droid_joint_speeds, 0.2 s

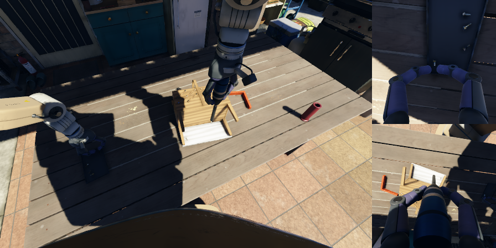R joints 120 1 -115 79 -71 33 48, 423 -95 342, 0 1 -100, -50 87 0, 22, tips 0 -21 145, 0 18 146. L joints 73 40 -119 59 -47 13 59, 401 412 21, -3 -9 -100, -55 83 -6, 9, tips 0 13 130, 0 -13 131. Torso joints 588. Base. Head 0 55. Camera 91 2 686, 57 0 -82, 0 -100 0

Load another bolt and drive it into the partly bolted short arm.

[0.00, 0.00, 0.00, 0.00, 0.00, 0.00, 0.00, 0.94, 0.000, 0.000, 0.000, 0.000, 0.000, 0.000, -0.21, -0.12, 0.00, -0.60, 0.11, 0.71, -0.23, 0.92, 0.000, 0.008, 0.000, 0.000, 0.000, 0.000, 0.000, 0.000, 0.000, 0.00, 0.00, 0.00]
